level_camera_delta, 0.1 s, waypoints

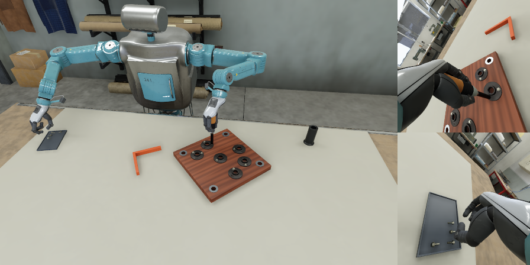R -797 745 958, -2 100 -5, -47 -5 -88, 9, tips 18 30 106, 18 64 108, 7 44 74. L 38 659 841, 9 99 -8, 51 3 86, 18, tips 15 -22 125, 25 -58 126, 7 -54 125. Base. Camera 1550, -2 63 78, 100 3 0

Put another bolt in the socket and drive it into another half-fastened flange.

R500500500500500500501t500500500i500499500m500500500 L500507501501499500486t506471491i495517492m498509495 B500499500
